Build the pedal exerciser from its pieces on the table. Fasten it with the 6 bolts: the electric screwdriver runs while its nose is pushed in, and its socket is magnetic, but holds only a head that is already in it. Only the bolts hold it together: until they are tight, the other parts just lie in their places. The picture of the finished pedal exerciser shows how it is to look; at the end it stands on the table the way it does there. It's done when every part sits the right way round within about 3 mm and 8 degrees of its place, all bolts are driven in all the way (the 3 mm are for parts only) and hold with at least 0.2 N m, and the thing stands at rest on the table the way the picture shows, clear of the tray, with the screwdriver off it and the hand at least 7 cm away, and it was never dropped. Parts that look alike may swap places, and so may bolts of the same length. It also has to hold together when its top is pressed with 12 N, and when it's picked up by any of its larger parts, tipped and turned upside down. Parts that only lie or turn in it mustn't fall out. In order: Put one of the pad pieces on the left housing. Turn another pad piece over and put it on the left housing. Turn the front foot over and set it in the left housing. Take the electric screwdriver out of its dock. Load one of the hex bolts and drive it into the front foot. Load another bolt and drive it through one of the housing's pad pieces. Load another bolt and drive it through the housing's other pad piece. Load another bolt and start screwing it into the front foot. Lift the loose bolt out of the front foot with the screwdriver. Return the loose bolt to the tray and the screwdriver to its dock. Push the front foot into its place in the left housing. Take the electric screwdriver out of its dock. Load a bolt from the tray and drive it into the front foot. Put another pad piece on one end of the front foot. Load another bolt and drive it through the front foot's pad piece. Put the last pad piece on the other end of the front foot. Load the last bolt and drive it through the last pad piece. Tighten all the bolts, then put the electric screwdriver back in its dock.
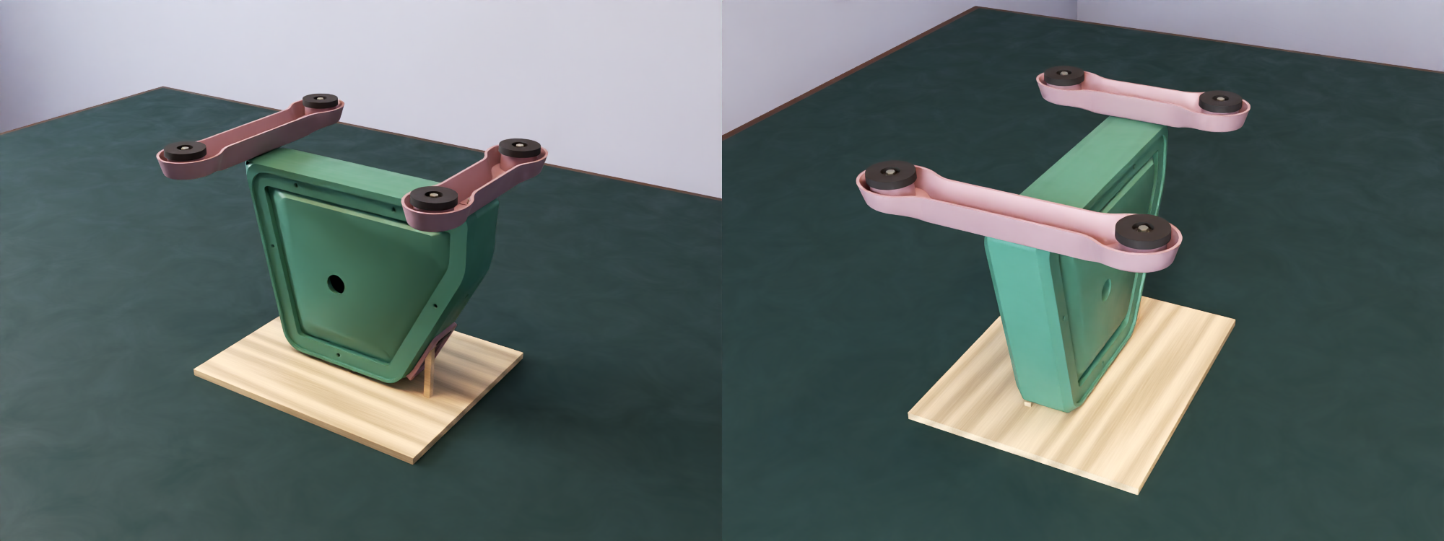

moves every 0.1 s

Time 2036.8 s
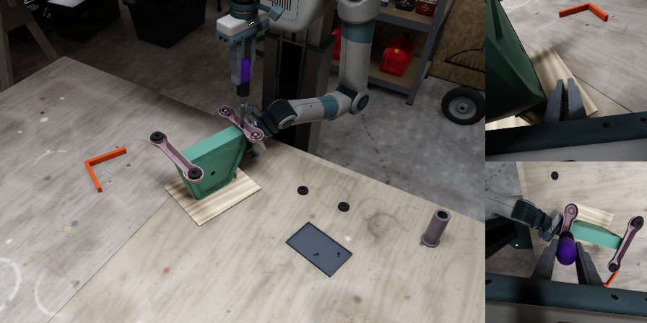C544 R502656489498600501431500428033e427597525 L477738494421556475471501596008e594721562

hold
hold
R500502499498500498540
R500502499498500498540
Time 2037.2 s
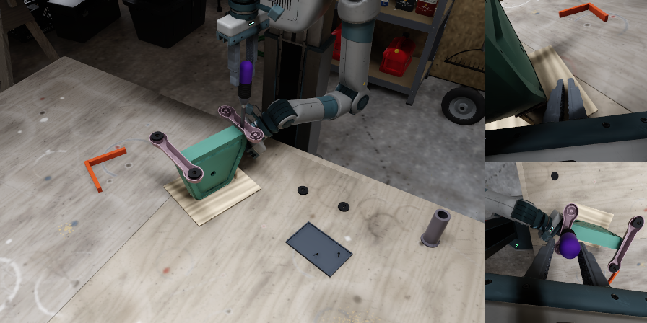C544 R502656489499600501431500428060e427597525 L477738494421556475471501596008e594721562

R500502499498500498540
R499500500499500499540
hold
hold
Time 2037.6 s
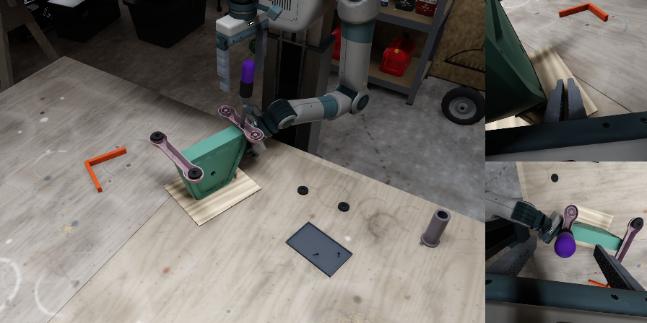C544 R502656489500600500431500428112e426598526 L477738494421556475471501596008e594721562

hold
hold
hold
R499505499
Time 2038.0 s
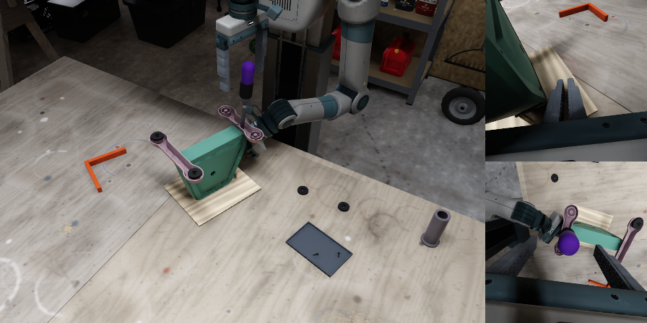C544 R502656489500600500431500428112e426598526 L477738494421556475471501596008e594721562

R499511499
R499513499
hold
R499504500
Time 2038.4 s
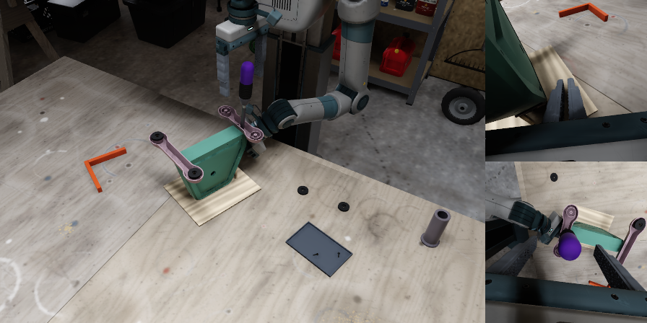C544 R502659489500600500431500428112e426600525 L477738494421556475471501596008e594721562

hold
hold
hold
hold
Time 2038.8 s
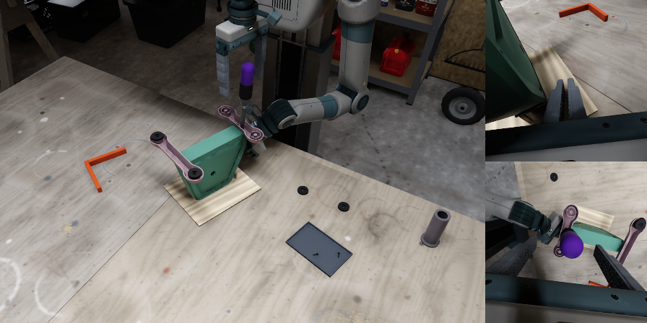C544 R501660489500600500431500428112e426600525 L477738494421556475471501596008e594721562

hold
hold
hold
hold
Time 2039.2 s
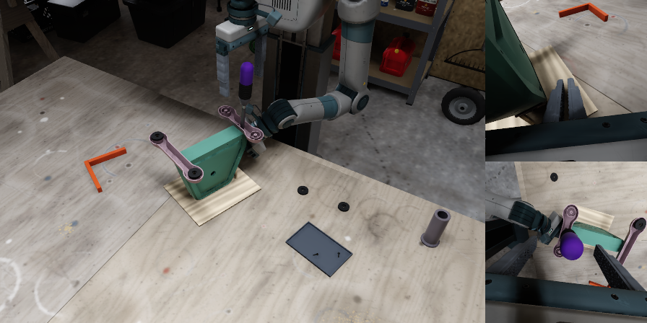C544 R502660489500600500431500428112e426600525 L477738494421556475471501596008e594721562

hold
hold
hold
hold
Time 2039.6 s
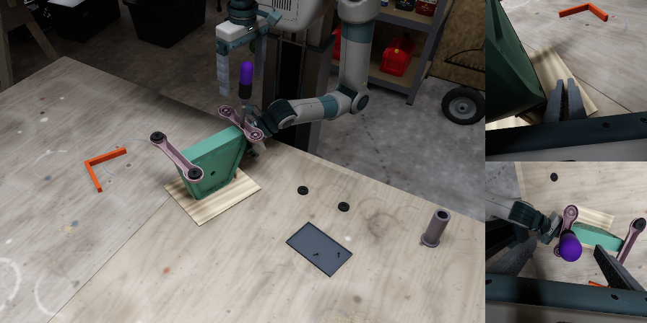C544 R502660489500600500431500428112e426600525 L477738494421556475471501596008e594721562

hold
hold
hold
hold
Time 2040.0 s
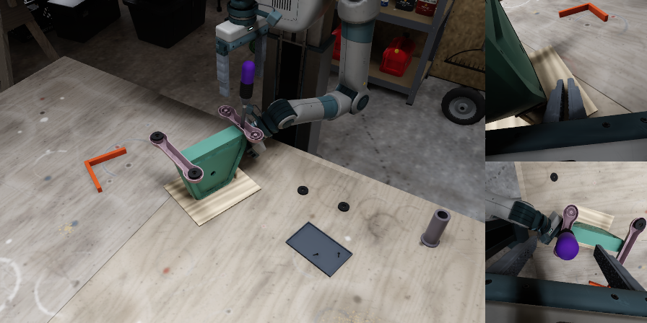C544 R502660489500600500431500428112e426600525 L477738494421556475471501596008e594721562

hold
hold
hold
hold
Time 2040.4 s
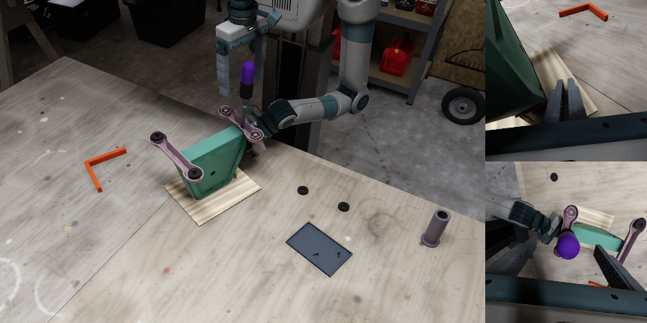C544 R502660489500600500431500428112e426600525 L477738494421556475471501596008e594721562

hold
hold
hold
hold
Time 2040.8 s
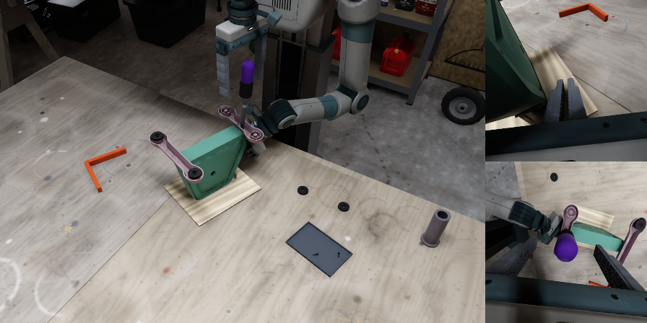C544 R502660489500600500431500428112e426600525 L477738494421556475471501596008e594721562

hold
hold
hold
hold
